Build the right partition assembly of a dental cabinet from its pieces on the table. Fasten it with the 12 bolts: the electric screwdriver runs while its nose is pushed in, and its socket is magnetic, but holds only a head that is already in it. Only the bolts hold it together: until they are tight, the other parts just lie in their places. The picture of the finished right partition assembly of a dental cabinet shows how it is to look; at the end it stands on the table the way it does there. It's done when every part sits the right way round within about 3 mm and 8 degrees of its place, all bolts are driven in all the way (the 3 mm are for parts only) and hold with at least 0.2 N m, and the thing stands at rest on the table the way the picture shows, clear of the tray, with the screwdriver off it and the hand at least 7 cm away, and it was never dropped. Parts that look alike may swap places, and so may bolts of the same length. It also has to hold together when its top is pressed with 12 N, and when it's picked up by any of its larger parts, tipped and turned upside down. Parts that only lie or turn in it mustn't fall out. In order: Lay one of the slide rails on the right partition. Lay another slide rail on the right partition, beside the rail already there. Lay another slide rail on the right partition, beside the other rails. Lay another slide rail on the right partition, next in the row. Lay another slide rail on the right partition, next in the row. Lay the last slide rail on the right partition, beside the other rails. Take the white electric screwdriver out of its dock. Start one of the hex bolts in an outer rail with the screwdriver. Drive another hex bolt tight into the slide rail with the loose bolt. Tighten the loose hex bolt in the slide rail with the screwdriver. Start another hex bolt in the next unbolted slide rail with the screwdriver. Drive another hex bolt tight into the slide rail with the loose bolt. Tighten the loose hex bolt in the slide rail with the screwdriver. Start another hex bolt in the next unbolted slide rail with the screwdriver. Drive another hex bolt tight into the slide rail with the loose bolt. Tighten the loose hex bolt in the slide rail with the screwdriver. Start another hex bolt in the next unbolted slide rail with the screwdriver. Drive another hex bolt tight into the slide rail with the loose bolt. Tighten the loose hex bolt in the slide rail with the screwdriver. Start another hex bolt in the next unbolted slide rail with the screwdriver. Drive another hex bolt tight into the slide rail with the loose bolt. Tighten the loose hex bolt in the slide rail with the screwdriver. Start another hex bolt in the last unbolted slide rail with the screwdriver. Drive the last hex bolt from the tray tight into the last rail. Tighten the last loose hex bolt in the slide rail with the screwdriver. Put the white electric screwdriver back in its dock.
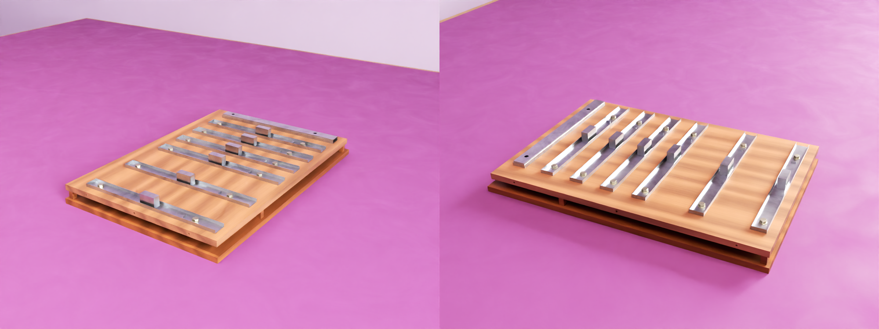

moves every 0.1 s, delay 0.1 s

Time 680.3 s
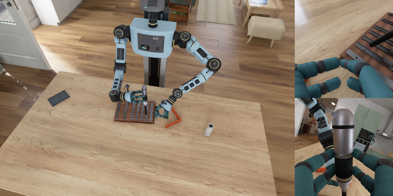C551 R496747455597484481476461411026t518479631i519520630m481521630r481479630e448757541 L519781434437560451439500579000t501500632i519487605m481487606r481513606e615715496

Ri502469484m502468484r502531485
R499499502i502469484m502469484r502531485
Ri502469484m502469484r502531485
Ri502469484m502468484r502531485
Ri502469484m502468484r502531485
Ri502469484m502469484r502531485
Ri502469484m502469484r502531485
Ri502469484m502469484r502531485
Ri502469484m502469484r502531485
Ri502469484m502469484r502531485
Ri502469484m502469484r502531485
Ri502469484m502469484r502531485
Ri502469484m502469484r502531485
Ri502469484m502469484r502531485
Ri502469484m502469484r502531485
Ri502469484m502469484r502531485
Ri502469484m502469484r502531485
Ri502469484m502469484r502531485
Ri502469484m502469484r502531485
Ri502469484m502469484r502531485
Rt500520493i502469484m502469484r502531485
Ri502469484m502469484r502531485
Ri502469484m502469484r502531485
Ri502469484m502469484r502531485
Ri502469484m502469484r502531485
Ri502469484m502469484r502531485
Ri502469484m502469484r502531485
Ri502469484m502469484r502531485
Ri502469484m502469484r502531484
Ri502469484m502469484r502531484
Ri502469484m502469484r502531485
Ri502469484m502469484r502531485
Ri502469484m502469484r502531484
Ri502469484m502469484r502531484
Ri502469484m502469484r502531484
Ri502469484m502469484r502531485
Ri502469484m502469484r502531485
Ri502469484m502469484r502531484
R500496501i502469484m502469484r502531484 L500495501
R500492502501499500500i502469484m502469484r502531484 L500490502
R501488505505497501500t500521492i502469484m502469484r502531484 L500488506
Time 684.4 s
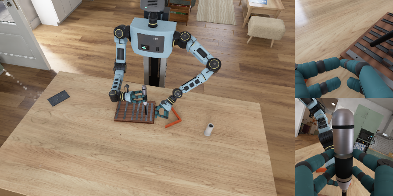C551 R496747455597484481477461411026t518479631i519520630m481521630r481479630e448757541 L519780434437560451439500579000t501500632i519487605m481487606r481513606e615714496

R502487509510494503500i502469484m502469484r502531484 L501488513
R505486518515491504500i502469484m502469484r502531484 L502490528
R507486526518488505500i502469485m502469485r502531485 L503492543
R509487531520487506500i502469485m502469485r502531485 L504494556e519501524
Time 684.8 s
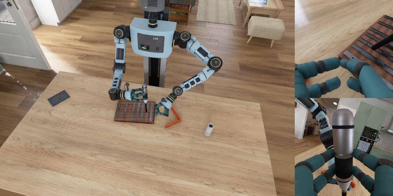C551 R497744457598488486483469406026t518479631i519520630m481521630r481479630e446757541 L519777438437560451439500579000t501500632i519487605m481487606r481513606e617713498

R509490531521486506500i502469484m502469484r502531484 L505495563
R508493524518488505500i502469484m502469484r502531484 L504496559
R507496515515490504500i502469484m502469484r502531484 L503497549
R504497507510494503500i502469485m502469485r502531485 L501498532
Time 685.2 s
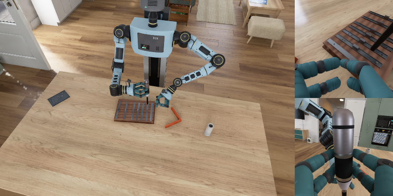C551 R501741467600497498498491400026t518479631i519520630m481521630r481479630e443757543 L521775457437560450438501579000t501500632i519487605m481487606r481513606e623713506

Ri502469485m502469485r502531485 L501499517
Ri502469484m502469484r502531484
R500499502500499500500i502469484m502469484r502531484 L500500503500500500500
Ri502469484m502469484r502531484
